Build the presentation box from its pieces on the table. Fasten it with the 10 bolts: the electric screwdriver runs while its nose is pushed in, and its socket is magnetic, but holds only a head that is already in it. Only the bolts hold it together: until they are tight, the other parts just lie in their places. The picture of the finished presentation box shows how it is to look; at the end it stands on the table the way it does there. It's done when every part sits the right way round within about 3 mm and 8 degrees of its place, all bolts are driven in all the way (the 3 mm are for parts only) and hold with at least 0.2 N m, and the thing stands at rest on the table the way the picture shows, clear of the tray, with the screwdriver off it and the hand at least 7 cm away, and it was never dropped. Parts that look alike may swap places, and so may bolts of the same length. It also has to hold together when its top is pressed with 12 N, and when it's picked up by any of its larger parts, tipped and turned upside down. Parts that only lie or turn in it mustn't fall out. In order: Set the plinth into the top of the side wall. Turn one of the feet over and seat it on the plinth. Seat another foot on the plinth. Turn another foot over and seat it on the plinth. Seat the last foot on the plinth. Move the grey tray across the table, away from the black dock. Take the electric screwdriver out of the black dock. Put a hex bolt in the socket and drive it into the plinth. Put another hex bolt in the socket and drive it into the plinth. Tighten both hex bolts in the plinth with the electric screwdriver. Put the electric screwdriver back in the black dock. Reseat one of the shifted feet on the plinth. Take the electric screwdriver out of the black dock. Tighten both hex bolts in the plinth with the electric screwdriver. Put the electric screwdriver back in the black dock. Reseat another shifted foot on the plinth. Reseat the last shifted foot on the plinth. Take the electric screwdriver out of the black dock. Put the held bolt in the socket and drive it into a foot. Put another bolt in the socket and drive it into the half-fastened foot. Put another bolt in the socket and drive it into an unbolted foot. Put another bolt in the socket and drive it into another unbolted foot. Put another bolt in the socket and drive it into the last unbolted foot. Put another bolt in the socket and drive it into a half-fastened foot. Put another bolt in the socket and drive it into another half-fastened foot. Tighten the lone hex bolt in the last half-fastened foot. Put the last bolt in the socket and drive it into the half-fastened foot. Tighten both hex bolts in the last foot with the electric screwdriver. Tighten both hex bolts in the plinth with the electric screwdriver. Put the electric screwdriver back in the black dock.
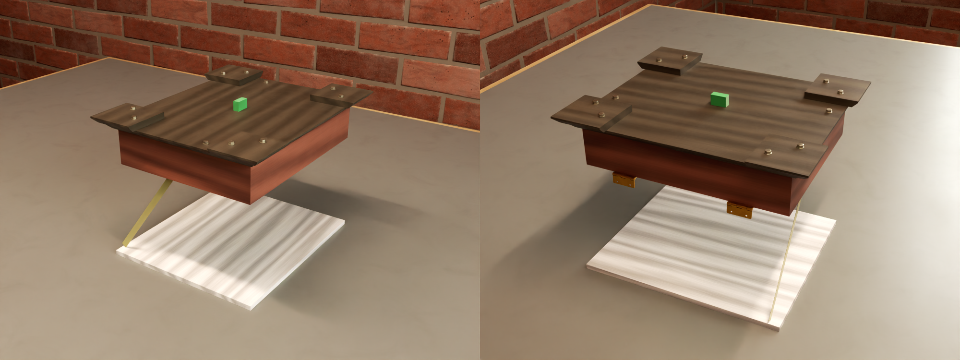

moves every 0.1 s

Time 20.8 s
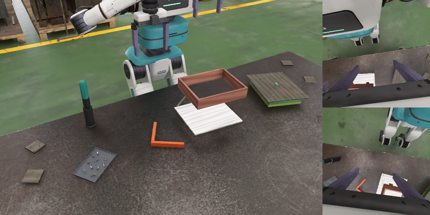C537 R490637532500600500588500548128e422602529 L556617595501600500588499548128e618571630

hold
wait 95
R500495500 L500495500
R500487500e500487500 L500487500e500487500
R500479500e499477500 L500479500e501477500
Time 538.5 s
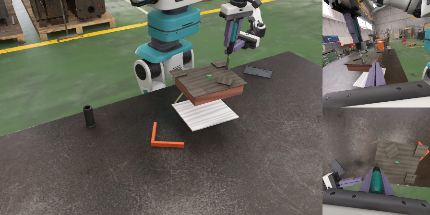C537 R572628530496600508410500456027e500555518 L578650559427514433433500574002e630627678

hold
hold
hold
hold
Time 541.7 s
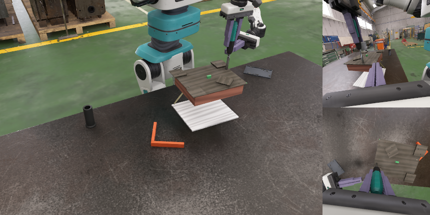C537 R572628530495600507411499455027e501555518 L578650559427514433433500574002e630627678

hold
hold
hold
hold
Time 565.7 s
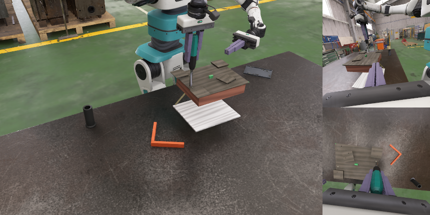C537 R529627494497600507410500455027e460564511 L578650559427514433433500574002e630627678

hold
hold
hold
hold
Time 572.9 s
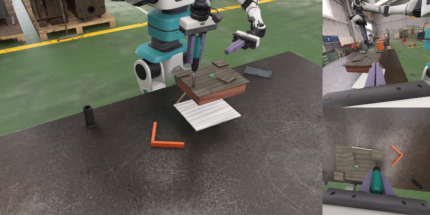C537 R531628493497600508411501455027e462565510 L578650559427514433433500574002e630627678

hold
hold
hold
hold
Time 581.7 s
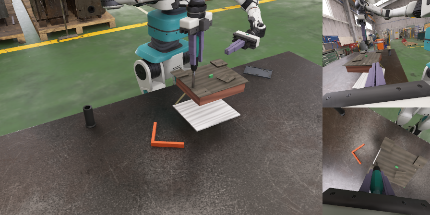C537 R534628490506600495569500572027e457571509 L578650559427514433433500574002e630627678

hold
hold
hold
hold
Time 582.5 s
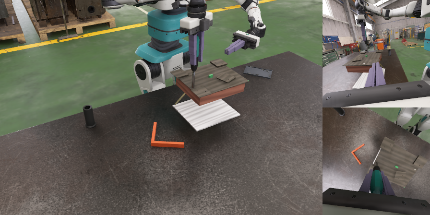C537 R534628490506600495569500572027e457571509 L578650559427514433433500574002e630627678

R500500500
hold
hold
hold
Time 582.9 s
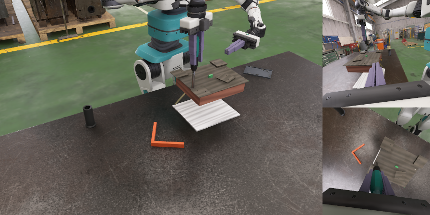C537 R534628490506600494569500572027e457571509 L578650559427514433433500574002e630627678

hold
hold
hold
hold
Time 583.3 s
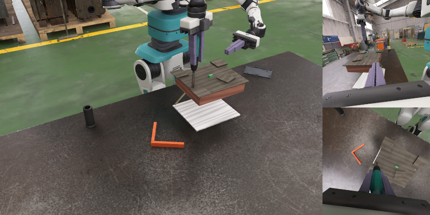C537 R534628490506600495569500572027e457571509 L578650559427514433433500574002e630627678

hold
hold
hold
hold
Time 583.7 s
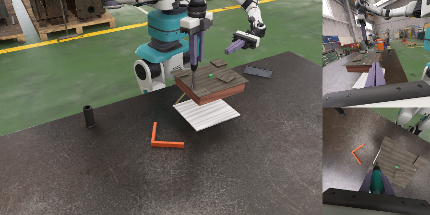C537 R534628490506600494569500572027e457571509 L578650559427514433433500574002e630627678

hold
hold
hold
hold
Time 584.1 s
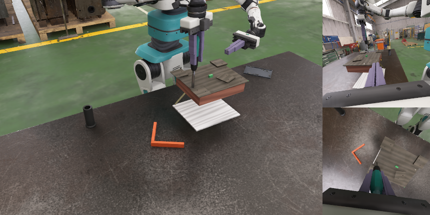C537 R534628490505600494569501572027e457571509 L578650559427514433433500574002e630627678

hold
R500500500
hold
hold
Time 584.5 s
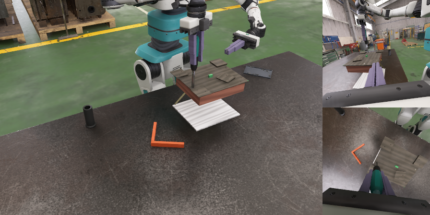C537 R534628490506600494569500572027e457571509 L578650559427514433433500574002e630627678

R500504499
R500507499
R499506498
hold
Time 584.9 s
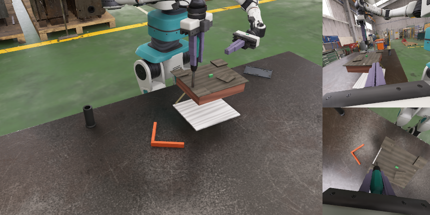C537 R534629491505600496568500573028e457572509 L578650559427514433433500574002e630627678

R499500498
R498497498
R499498498
hold
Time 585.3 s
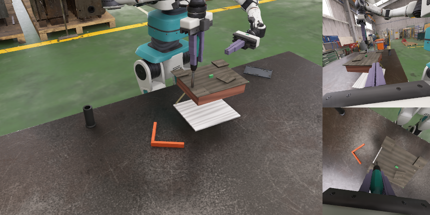C537 R534628490506600495569500572027e457572509 L578650559427514433433500574002e630627678

hold
hold
R500499500500500499500
hold
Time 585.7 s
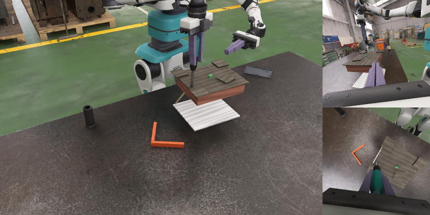C537 R534628490505600494569500572027e457571509 L578650559427514433433500574002e630627678

R501500500
R501501500
R501501500
hold
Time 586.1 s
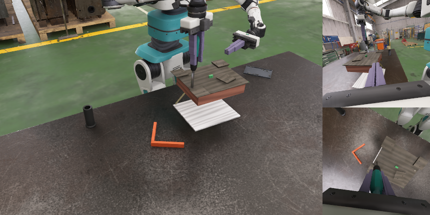C537 R534628490505600494569501572027e457571509 L578650559427514433433500574002e630627678

hold
hold
hold
hold
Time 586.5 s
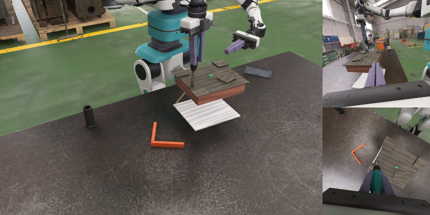C537 R534628490506600495569500572027e457571509 L578650559427514433433500574002e630627678

R500500499
hold
hold
hold
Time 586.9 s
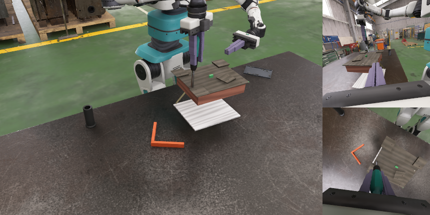C537 R534628490506600496569499572027e457572509 L578650559427514433433500574002e630627678

hold
hold
hold
hold
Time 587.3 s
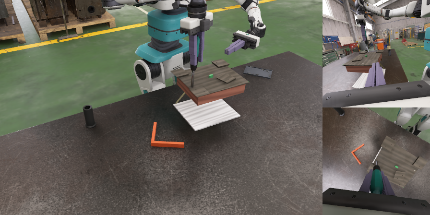C537 R534628490506600495569500572027e457572509 L578650559427514433433500574002e630627678

R500499500
hold
hold
R500500500
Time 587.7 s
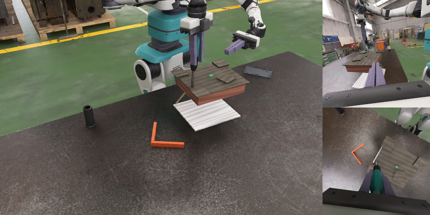C537 R534628490506600494569500572027e457571509 L578650559427514433433500574002e630627678

R499499501
R499499500
hold
hold
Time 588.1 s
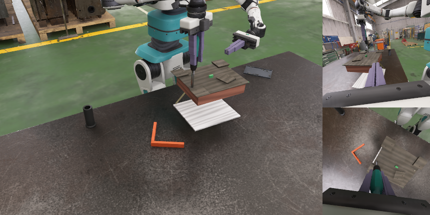C537 R534628490506600495569499572027e457572509 L578650559427514433433500574002e630627678

hold
hold
hold
hold
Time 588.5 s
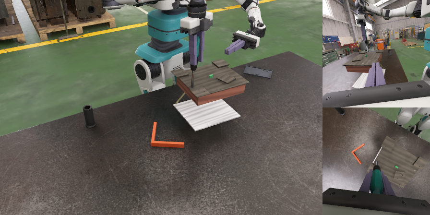C537 R534628490506600494569500572027e457571509 L578650559427514433433500574002e630627678

hold
hold
hold
R500500500
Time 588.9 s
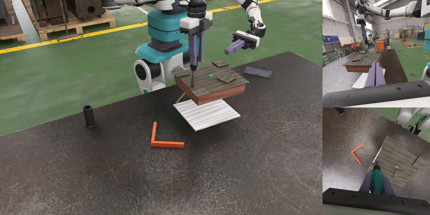C537 R534628490506600495569500572027e457572509 L578650559427514433433500574002e630627678

R500499500
hold
hold
hold
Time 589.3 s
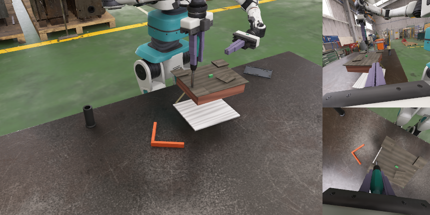C537 R534628490505600496569499572027e457571509 L578650559427514433433500574002e630627678

hold
hold
R500499500
hold
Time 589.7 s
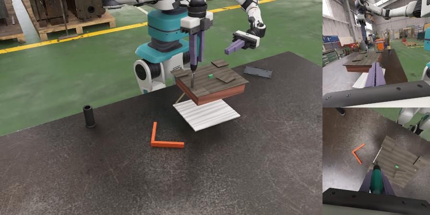C537 R534628490506600494569501572027e457571509 L578650559427514433433500574002e630627678

R499500500
hold
hold
hold
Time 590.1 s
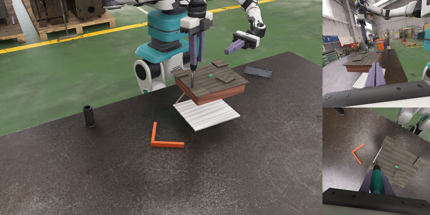C537 R534628490505600494569501572027e457571509 L578650559427514433433500574002e630627678

R500499500
R500497501
R500495501
R499492501
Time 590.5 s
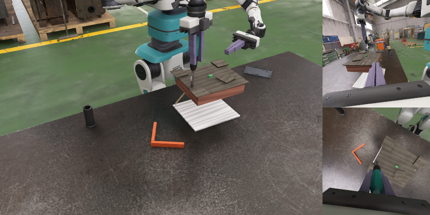C537 R534627490506600493569501572027e457571509 L578650559427514433433500574002e630627678

R499489501
R500488501
R500489500
R500491500
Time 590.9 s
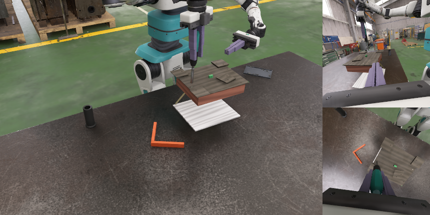C537 R534622490506600494569500572027e457570509 L578650559427514433433500574002e630627678

R500495500
hold
hold
hold
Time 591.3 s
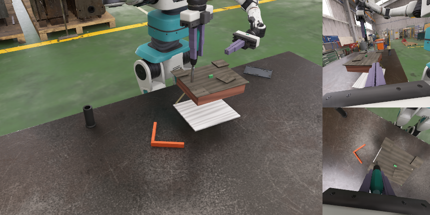C537 R534622490506600494569500572027e458570509 L578650559427514433433500574002e630627678

hold
hold
hold
hold
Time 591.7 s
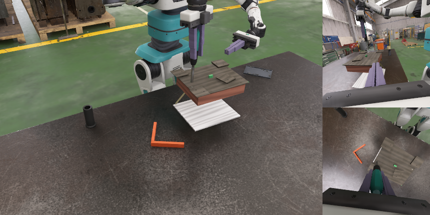C537 R534622490505600494569500572027e458570509 L578650559427514433433500574002e630627678

hold
hold
hold
hold
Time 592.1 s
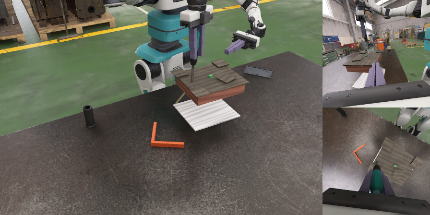C537 R534622490505600494569500572027e458570509 L578650559427514433433500574002e630627678

hold
hold
hold
hold
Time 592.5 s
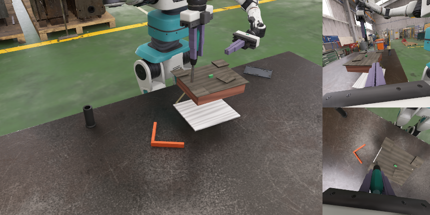C537 R534622490505600494569500572027e458570509 L578650559427514433433500574002e630627678

hold
hold
hold
hold
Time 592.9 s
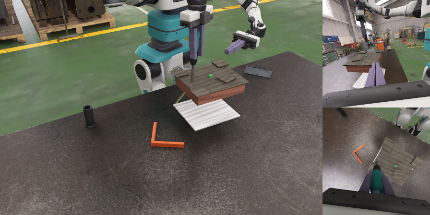C537 R534622490505600494569500572027e458570509 L578650559427514433433500574002e630627678

hold
hold
hold
hold
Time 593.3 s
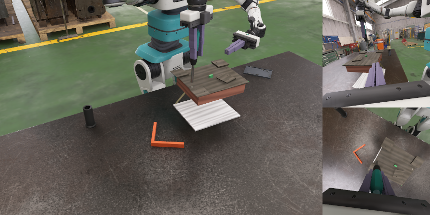C537 R534622490505600494569500572027e458570509 L578650559427514433433500574002e630627678

hold
hold
hold
hold
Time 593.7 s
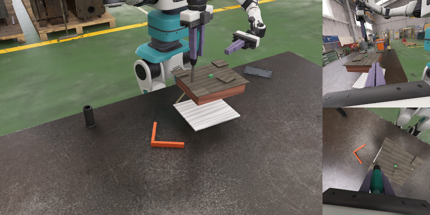C537 R534622490505600494569500572027e458570509 L578650559427514433433500574002e630627678

hold
hold
hold
hold
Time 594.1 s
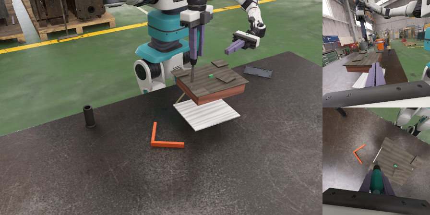C537 R534622490505600494569500572027e458570509 L578650559427514433433500574002e630627678

hold
hold
hold
hold
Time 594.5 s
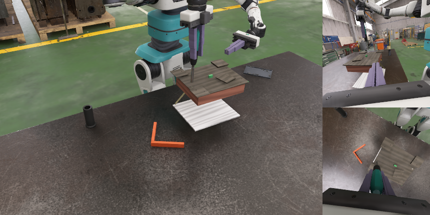C537 R534622490505600494569500572027e458570509 L578650559427514433433500574002e630627678

hold
hold
hold
hold
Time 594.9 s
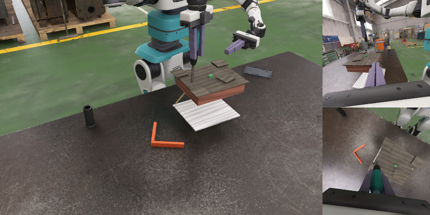C537 R534622490505600494569500572027e458570509 L578650559427514433433500574002e630627678

hold
hold
hold
hold
